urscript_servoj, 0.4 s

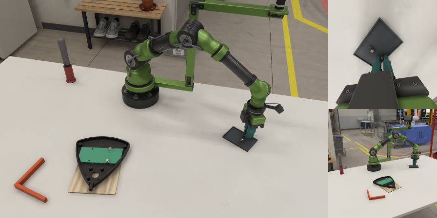R joints -64 49 17 81 -33 62 135, 138 488 19, 0 0 -100, -92 -39 0, 11. Camera 1006 356 878, -72 -18 -67, -24 97 0
servoj([-1.1091, 0.8470, 0.2924, 1.4060, -0.5723, 1.0819, 2.3510])
rq_move(225)

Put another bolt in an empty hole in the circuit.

servoj([-1.0096, 0.7287, 0.3837, 1.4968, -0.6010, 1.0956, 2.3599])
rq_move(239)
